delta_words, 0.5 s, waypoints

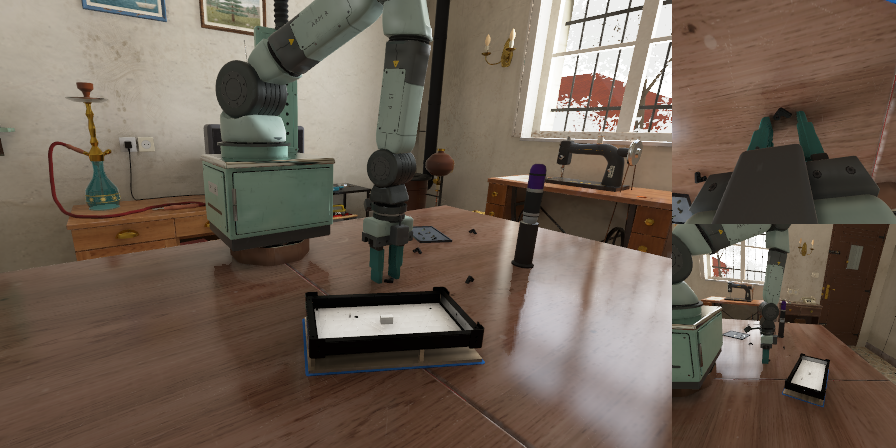R 109 295 684, 0 100 0, -86 0 -51, 36. Camera 307, 0 27 96, 100 -2 0

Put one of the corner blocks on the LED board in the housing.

R close 6
